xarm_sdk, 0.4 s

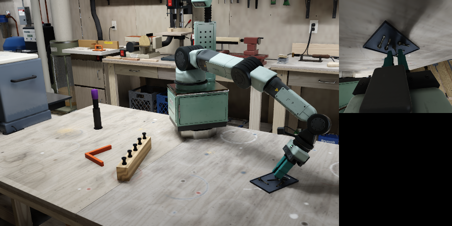R 557 139 37, -15 -54 -83, 96 -27 0, 16. Camera 1541 -449 627, -93 19 -31, 21 98 -3
arm.set_servo_cartesian([557.2, 138.7, 36.7, -180.0, 34.2, 74.4])
arm.set_gripper_position(146)

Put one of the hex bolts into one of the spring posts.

arm.set_servo_cartesian([556.7, 138.9, 25.5, -180.0, 34.1, 74.3])
